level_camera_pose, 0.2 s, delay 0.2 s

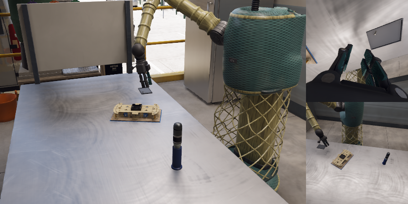R -48 658 1852, 22 98 -3, 38 -6 92, 36. Base. Camera 750, 0 39 92, 100 1 0
R488665713522598497538494592036 B500500500

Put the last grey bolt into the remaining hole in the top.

R485672727527596489538500592036
